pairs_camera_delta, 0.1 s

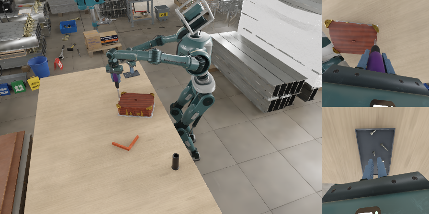R -280 -343 2196, 1 76 64, -57 -53 64, 12. L -319 -191 1632, 1 76 64, -97 -14 19, 35. Base. Camera 1185, -2 -76 -65

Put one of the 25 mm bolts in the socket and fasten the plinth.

R: position x=+0 y=+0 z=+0 | L: position x=+0 y=+1 z=+2 grip=-35 | base forward=+0 left=+0 turn_left=+0.0
